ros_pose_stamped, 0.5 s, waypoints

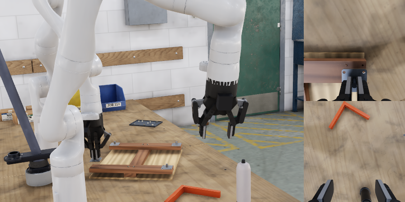R 408 -577 277, 0 24 -97, 96 -27 -6, 60. L 197 -42 89, 0 0 -100, -87 50 0, 7. Camera -75 -1509 584, 31 93 -21, 94 -33 -5
right_pose: {position: {x: 0.4084, y: -0.5774, z: 0.2769}, orientation: {x: -0.792, y: -0.598, z: -0.074, w: 0.096}}
right_gripper: {position: 0.0601}
left_pose: {position: {x: 0.1965, y: -0.0417, z: 0.0892}, orientation: {x: -0.501, y: 0.866, z: -0.002, w: 0.001}}
left_gripper: {position: 0.0065}

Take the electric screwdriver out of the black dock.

right_pose: {position: {x: 0.4043, y: -0.6861, z: 0.2897}, orientation: {x: -0.815, y: -0.579, z: -0.015, w: 0.018}}
left_pose: {position: {x: 0.1955, y: -0.0418, z: 0.0842}, orientation: {x: -0.500, y: 0.866, z: -0.002, w: 0.001}}
left_gripper: {position: 0.0000}
